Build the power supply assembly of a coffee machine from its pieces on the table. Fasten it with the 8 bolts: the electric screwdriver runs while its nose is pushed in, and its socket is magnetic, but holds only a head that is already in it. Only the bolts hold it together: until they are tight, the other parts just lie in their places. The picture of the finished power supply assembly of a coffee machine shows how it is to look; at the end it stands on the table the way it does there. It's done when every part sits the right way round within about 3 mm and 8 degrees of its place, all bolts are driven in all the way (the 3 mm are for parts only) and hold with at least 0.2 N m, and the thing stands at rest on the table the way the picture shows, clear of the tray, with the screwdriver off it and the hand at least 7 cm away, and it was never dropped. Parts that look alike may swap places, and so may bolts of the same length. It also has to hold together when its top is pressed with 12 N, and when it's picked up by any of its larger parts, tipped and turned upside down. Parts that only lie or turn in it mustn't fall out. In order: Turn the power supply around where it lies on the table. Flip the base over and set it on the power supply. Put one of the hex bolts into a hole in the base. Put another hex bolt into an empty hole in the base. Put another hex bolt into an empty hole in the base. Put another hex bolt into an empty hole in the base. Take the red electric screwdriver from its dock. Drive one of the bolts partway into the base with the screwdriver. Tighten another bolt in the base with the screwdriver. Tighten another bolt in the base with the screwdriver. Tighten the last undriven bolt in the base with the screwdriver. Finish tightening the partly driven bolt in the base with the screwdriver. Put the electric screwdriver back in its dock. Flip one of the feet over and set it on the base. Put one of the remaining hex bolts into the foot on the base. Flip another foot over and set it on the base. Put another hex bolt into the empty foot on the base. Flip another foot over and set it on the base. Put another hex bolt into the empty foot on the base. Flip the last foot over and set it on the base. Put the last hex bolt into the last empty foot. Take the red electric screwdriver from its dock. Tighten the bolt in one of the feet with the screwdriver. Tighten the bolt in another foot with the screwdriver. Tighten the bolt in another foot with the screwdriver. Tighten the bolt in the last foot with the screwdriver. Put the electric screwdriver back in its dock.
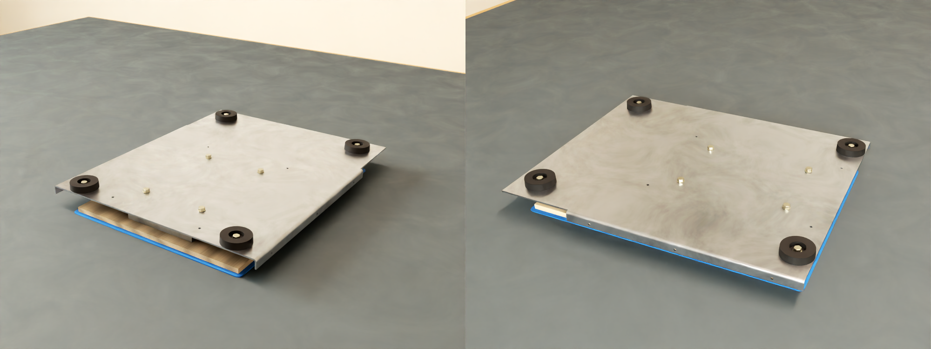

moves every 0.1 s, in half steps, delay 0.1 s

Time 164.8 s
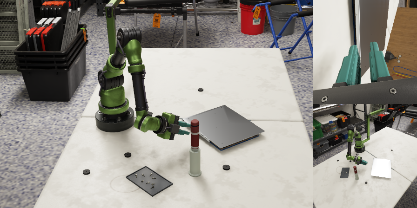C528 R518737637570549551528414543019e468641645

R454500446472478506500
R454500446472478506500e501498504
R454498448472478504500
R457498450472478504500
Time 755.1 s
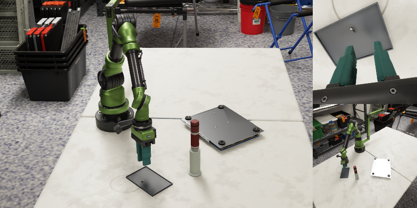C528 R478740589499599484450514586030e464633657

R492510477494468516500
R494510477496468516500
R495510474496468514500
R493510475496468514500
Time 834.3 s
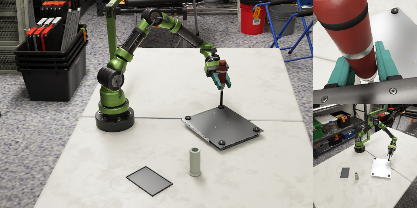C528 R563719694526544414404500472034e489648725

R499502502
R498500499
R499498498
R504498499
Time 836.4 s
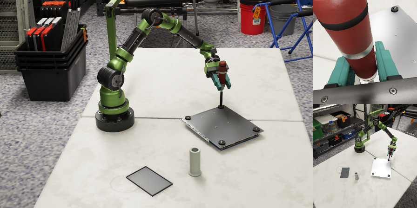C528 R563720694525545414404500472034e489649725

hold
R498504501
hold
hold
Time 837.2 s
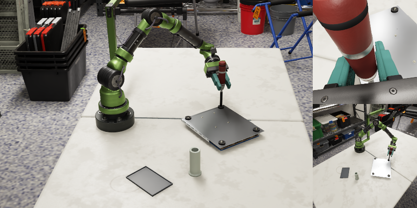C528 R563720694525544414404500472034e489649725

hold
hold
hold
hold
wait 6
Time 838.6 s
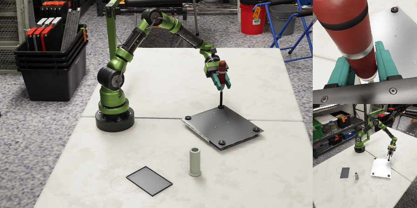C528 R563720694525544414404500472034e489649725

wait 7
R498500501
R496500501
R498500499
R501500496
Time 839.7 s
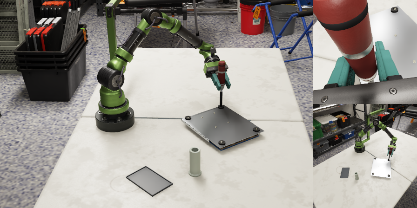C528 R563720694526544414404501471034e488648725

R503500497
R506498498
R504498501
R501498504
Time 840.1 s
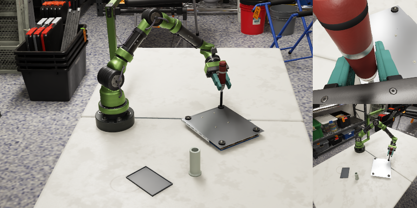C528 R564720694525545414404499472034e489649725

R497498503
R496498499499500498500
R497498497
R501500496
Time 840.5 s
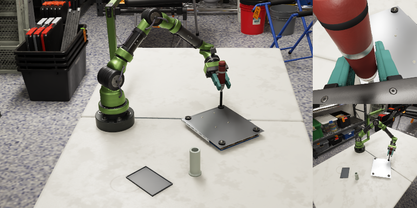C528 R563720694526544414404500472034e489648725

R503500497
R504500501
R503500503
R499500504
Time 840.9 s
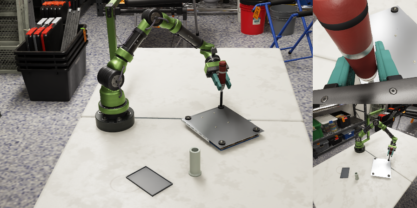C528 R563720694525545414404499472034e489649725

hold
R500502500
R500504500
hold
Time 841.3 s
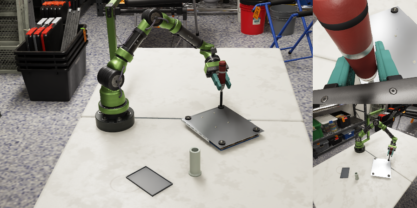C528 R563720694525544414404499472034e489649725

R500506500
R499508498
hold
R498506499
R498506501
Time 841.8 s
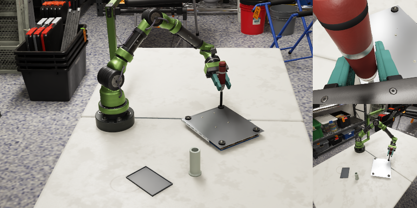C528 R563720694525544414404500472034e489649725

hold
R500506500
hold
R500506500
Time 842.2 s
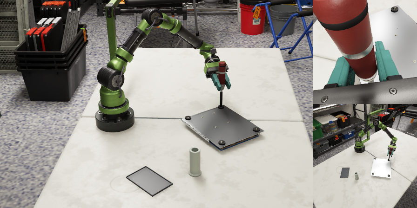C528 R563720694526544414404500472034e489649725

hold
hold
hold
hold
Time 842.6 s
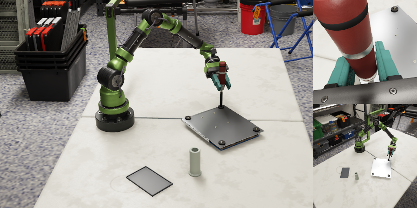C528 R563720694525544414404500472034e489649725

hold
R500506500
hold
hold
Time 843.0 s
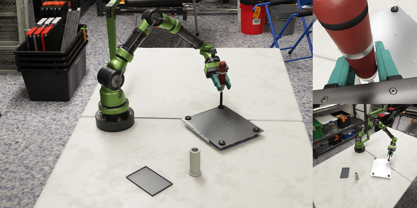C528 R563721694525544414404500472034e489649725

R500506500
hold
hold
hold
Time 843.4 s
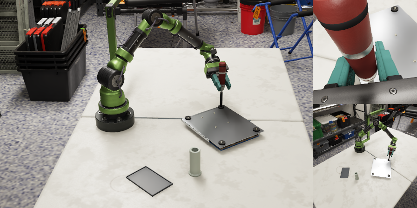C528 R563721694525544414404500472034e489649725

R500506500
R500508500
hold
hold
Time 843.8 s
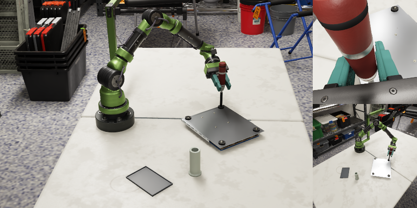C528 R563721694525544414404500472034e489649725

R500508500
R499508498
R499506498
hold
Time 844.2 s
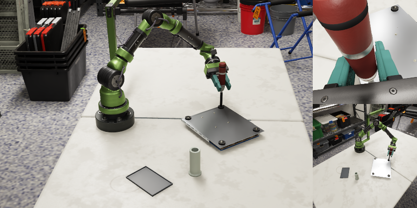C528 R563721694525544414404500471034e489649725

R499506498
hold
R500508500
hold
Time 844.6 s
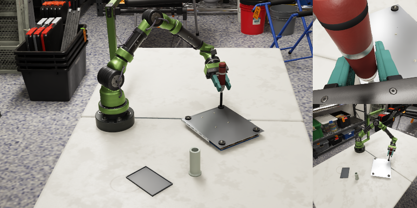C528 R563721694525544414404500472034e489649725

hold
hold
hold
hold
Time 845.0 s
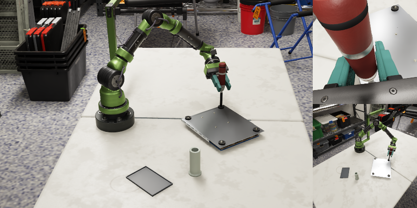C528 R563721694525544414404500471034e489649725

hold
hold
hold
hold
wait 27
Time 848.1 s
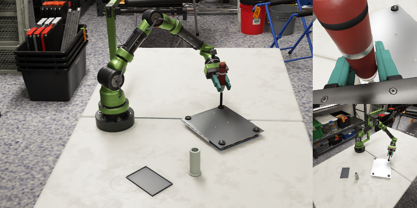C528 R563721694525544414404500472034e489650725

hold
hold
hold
hold
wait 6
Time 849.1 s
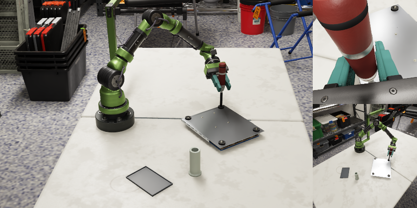C528 R563721694525544414404500472034e489650725

hold
hold
hold
hold
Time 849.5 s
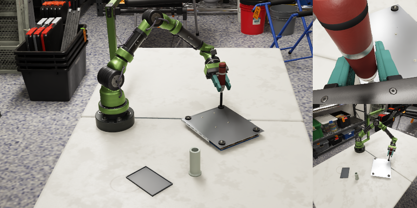C528 R563721694525544414404500472034e489650725

hold
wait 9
R500502500
R500494500
R500484500
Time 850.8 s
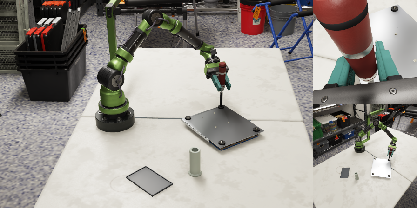C528 R563721694525544414404500472034e489649725

R501474498
R506470486500504500500
R511478472500506500500
R523486448500510500500
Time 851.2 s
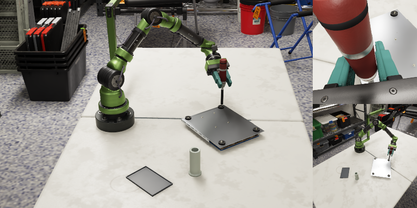C528 R564716692524544413404500473034e488648724

R536490428500516500500
R543496415500518500500
R545500415499518498500
R544500413499518498500
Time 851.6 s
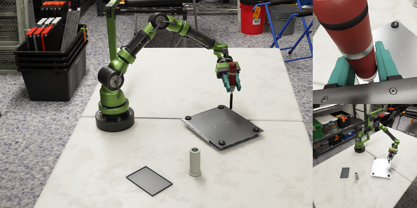C528 R572715675513544411401500485034e495651719

R542502413500518500500
R540502412500518500500
R537500415500518500500
R532496427500514500500
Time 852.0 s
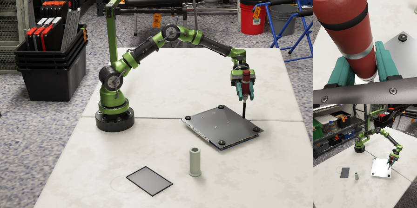C528 R581715656500544410400500500034e507662711

R526496443500510500500
R515502465499506498500
R506510486
R503510497
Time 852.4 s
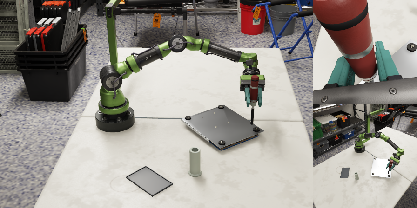C528 R586716645494544410400500507034e514671703

R502506499
R500502500
hold
hold
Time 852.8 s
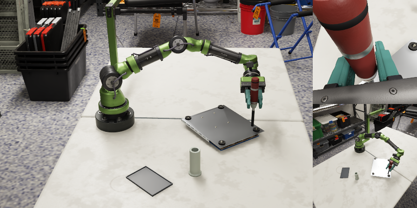C528 R586717645494544410400500507034e515672703

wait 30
R501498498
R503500497
R507500496
R511500495
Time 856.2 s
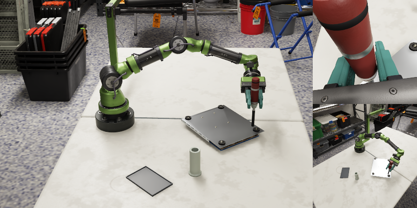C528 R586717644494544410400500507034e515672702

R513500494
R513502496
R510502497
R507502496
